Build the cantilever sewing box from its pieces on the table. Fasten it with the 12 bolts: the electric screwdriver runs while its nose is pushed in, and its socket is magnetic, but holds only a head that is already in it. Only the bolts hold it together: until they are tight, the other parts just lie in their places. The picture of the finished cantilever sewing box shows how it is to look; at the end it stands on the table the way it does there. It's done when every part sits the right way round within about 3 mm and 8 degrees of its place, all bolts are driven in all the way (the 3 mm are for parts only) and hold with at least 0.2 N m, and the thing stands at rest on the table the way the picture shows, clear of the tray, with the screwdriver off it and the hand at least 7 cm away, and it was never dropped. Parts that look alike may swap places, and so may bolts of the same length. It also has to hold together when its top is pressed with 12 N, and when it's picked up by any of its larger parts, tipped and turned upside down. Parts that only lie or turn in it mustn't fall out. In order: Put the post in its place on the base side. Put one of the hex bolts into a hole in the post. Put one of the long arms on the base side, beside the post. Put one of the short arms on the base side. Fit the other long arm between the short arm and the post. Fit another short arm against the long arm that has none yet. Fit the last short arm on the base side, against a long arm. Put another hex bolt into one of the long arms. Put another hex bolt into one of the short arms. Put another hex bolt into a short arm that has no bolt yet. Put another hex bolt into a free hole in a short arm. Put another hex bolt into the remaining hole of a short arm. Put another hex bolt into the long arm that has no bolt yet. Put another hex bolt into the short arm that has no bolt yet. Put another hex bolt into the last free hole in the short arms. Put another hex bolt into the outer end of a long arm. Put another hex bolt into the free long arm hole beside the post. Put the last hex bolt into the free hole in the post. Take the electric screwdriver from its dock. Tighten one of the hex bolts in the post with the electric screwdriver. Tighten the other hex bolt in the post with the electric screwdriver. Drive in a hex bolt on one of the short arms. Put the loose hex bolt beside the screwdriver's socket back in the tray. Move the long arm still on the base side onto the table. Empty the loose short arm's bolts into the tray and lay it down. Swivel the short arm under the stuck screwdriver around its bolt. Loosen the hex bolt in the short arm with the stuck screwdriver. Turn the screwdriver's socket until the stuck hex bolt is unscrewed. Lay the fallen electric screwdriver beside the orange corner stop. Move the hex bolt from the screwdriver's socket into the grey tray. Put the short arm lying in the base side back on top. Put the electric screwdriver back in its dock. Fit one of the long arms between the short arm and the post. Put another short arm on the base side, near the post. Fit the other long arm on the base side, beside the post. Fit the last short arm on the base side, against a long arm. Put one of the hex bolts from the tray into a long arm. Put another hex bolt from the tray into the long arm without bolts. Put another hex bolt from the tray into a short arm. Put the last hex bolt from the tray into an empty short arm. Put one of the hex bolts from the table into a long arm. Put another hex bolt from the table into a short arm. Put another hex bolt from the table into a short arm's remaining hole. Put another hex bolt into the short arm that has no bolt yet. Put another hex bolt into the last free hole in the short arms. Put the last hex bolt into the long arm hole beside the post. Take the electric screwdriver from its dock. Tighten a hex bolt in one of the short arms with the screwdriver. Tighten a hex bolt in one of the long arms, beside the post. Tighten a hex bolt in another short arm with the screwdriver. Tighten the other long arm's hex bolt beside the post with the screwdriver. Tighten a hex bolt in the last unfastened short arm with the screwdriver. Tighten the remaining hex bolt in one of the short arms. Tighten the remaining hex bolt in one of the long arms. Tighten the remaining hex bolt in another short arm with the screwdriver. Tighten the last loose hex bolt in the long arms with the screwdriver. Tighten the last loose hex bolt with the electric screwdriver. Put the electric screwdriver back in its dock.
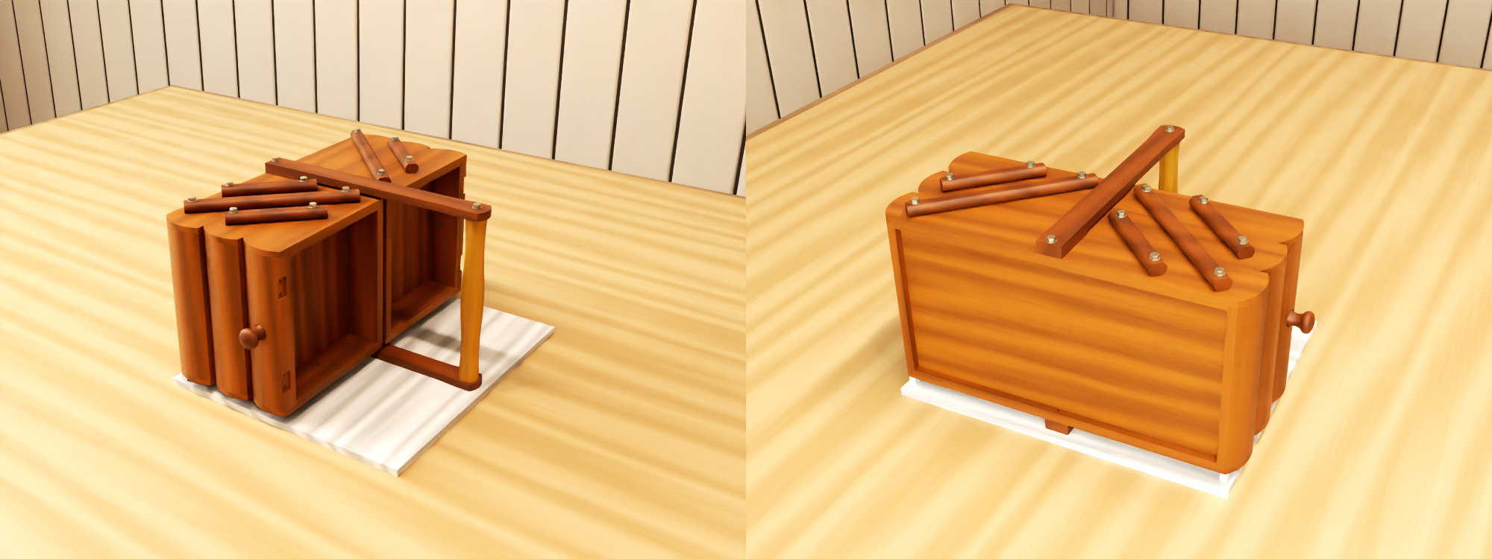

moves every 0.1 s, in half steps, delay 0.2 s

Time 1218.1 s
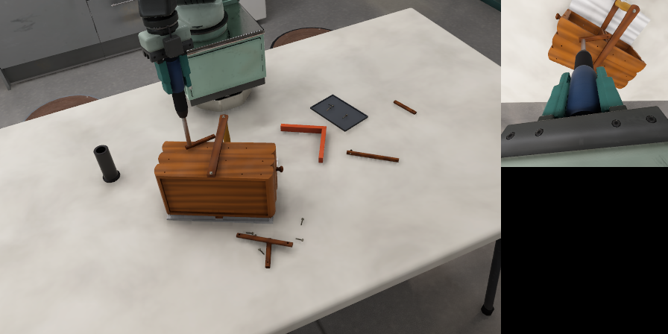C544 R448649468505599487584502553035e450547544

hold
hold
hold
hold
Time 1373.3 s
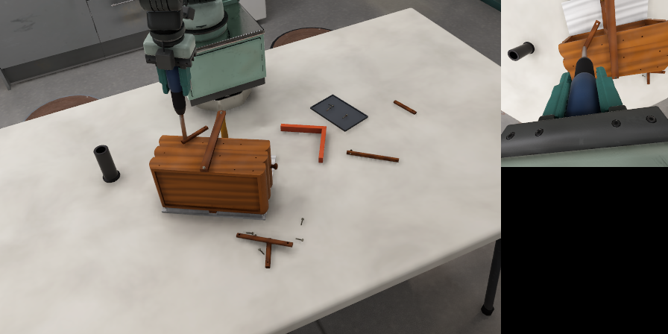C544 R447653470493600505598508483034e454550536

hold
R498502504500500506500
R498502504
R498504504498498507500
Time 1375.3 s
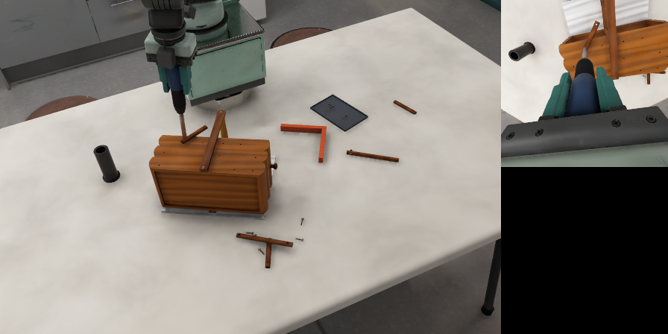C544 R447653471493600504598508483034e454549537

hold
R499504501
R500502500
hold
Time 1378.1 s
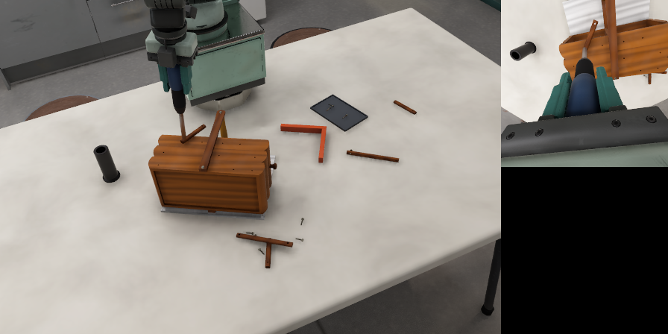C544 R447653472492600503598508483034e454549538

hold
hold
hold
hold
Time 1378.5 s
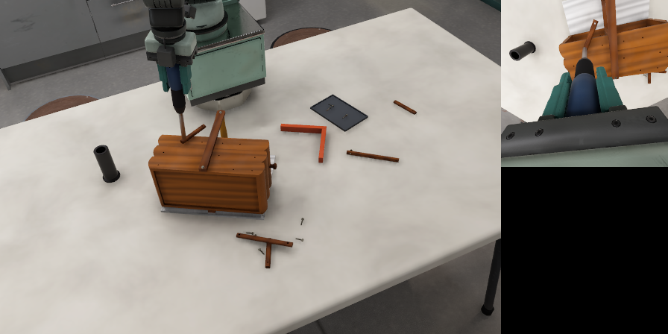C544 R447653472492600502598508483034e454549538

hold
hold
hold
hold
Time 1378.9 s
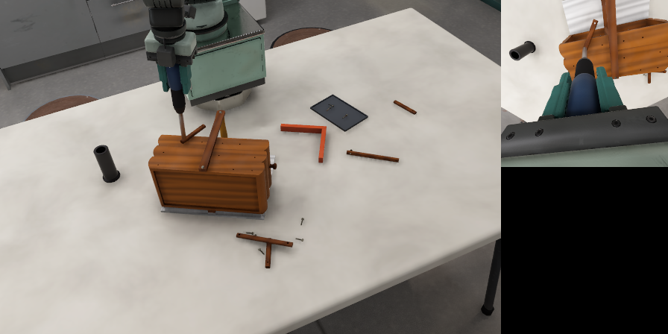C544 R447653472492600502598508482034e454549538

hold
hold
hold
hold
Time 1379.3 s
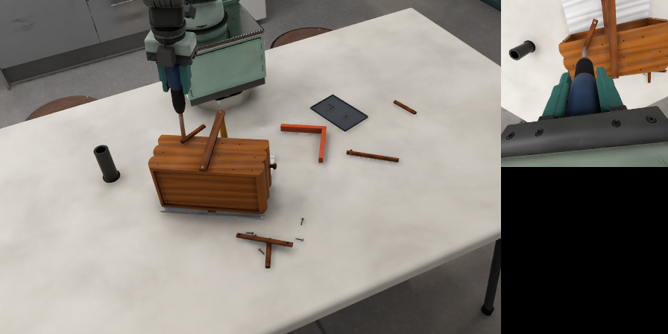C544 R447653472492600502598508483034e454549539

hold
hold
hold
hold
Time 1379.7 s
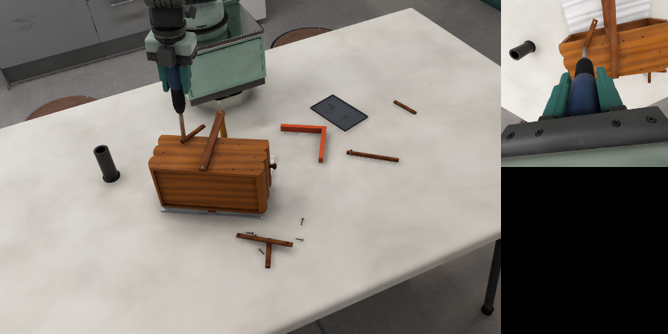C544 R447653472492600502598508482034e454549539

hold
hold
hold
R497500500
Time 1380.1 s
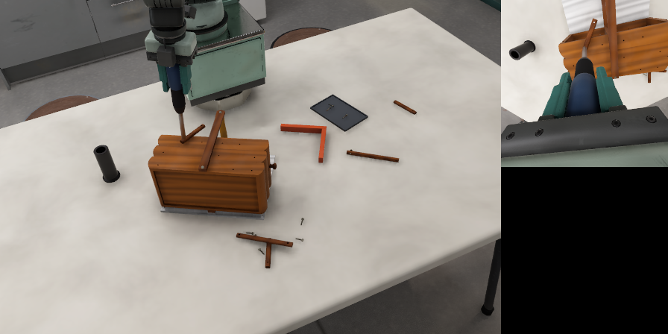C544 R447653472492600502598508482034e454549539

R496500504497500503500
R494502505496500504500
R496502504
R497502503497500503500
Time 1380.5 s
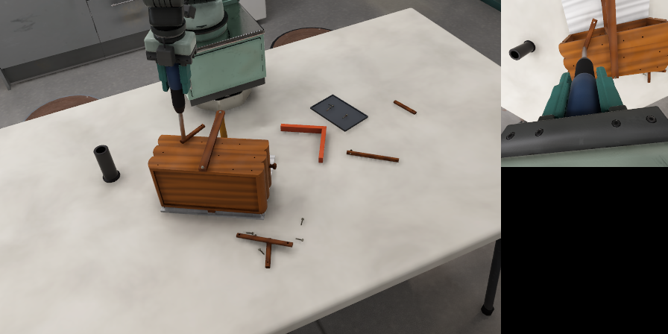C544 R447653472492600501598508482034e454548540

R497502503
hold
R497502503497500503500
hold
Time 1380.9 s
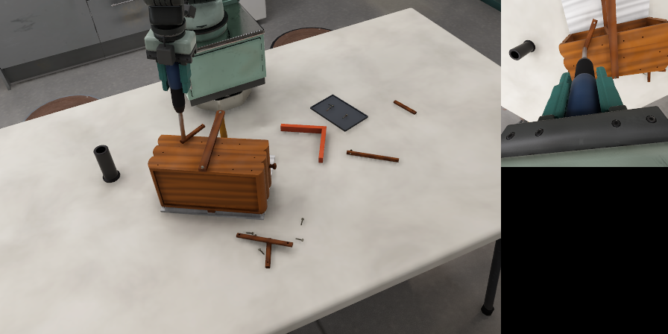C544 R447653473492600500598508482034e454548540

hold
R497502503496500501500
hold
R497500503
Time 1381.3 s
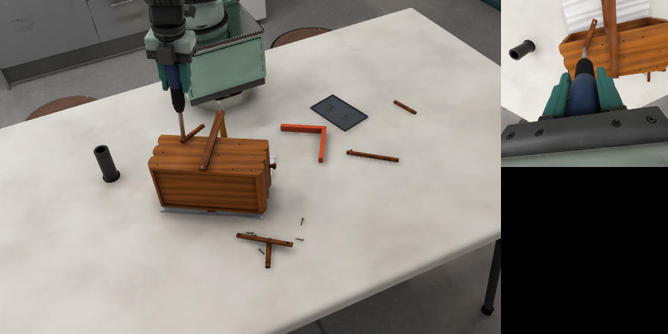C544 R447653473492600500598508482034e454548541

R497500503496500501500
R497502503
R497502503
R497504503496500501500
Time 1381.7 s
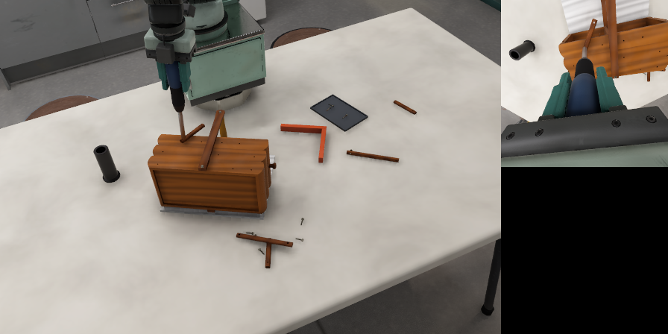C544 R446653473493600499598507482035e454548541

R497502503
R497500503
R500500500500500500500
hold
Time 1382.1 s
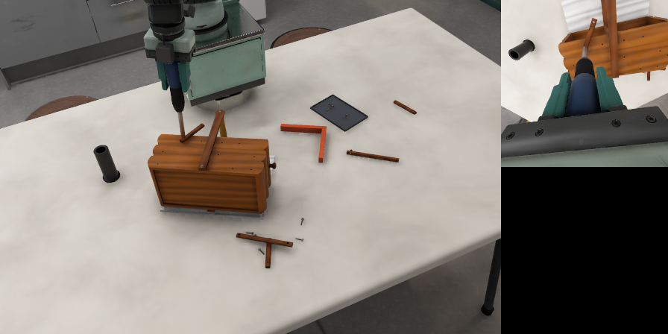C544 R446653474493600498598507482035e454548542

hold
hold
hold
hold
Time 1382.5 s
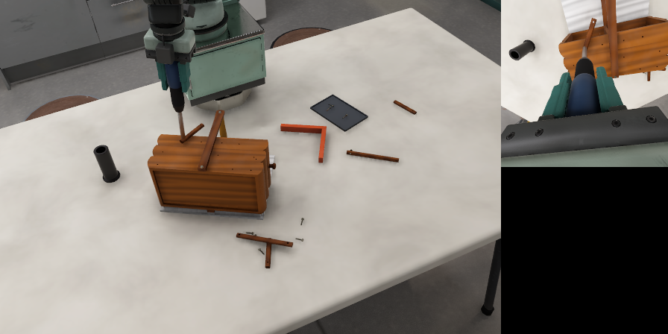C544 R446653473492600499598507482035e454548541

hold
hold
hold
hold
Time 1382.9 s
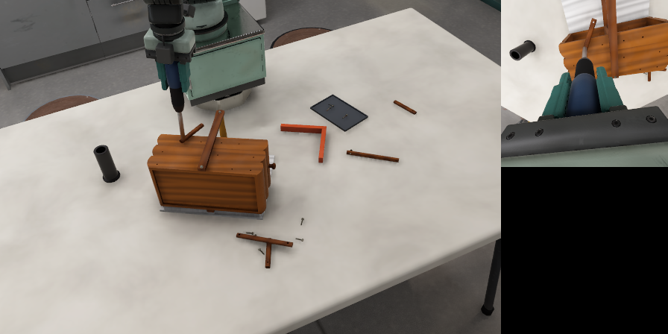C544 R446653474492600499598507482035e454548541

hold
hold
hold
hold
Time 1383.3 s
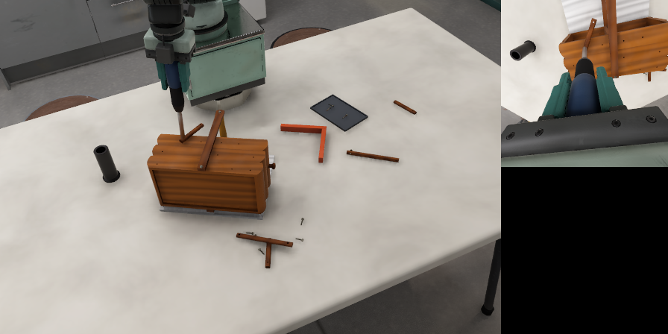C544 R446653474492600500598508482035e454548541

hold
hold
hold
hold
